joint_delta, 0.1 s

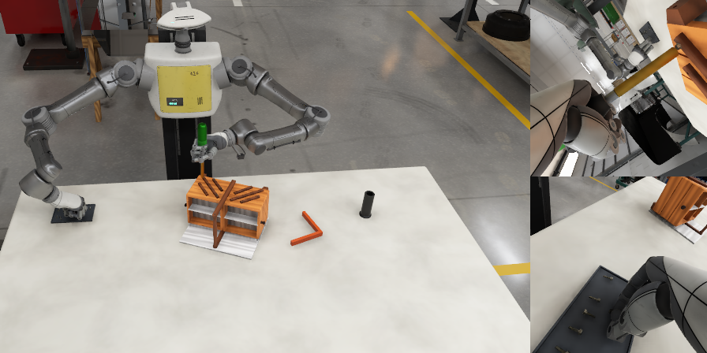R joints 33 66 -32 89 106 -90 -66, 531 -437 7, -20 -8 -98, -3 100 -8, 0, tips 19 45 123, 19 57 124, 7 47 75, -11 45 67. L joints 50 58 -49 115 -90 11 75, 602 22 280, 89 -45 -4, 45 89 5, 0, tips 23 -64 115, 22 -42 72, 6 -40 72, -10 -37 66. Torso joints 635. Base. Camera 2077 -5 1333, -78 15 -60, 15 99 5

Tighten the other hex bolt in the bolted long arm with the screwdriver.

R500499500499499500499500t500503499i500498499m500500500r500500500 L499500499499502501498500t502493495i501493489m500491491r499490493 B500500500
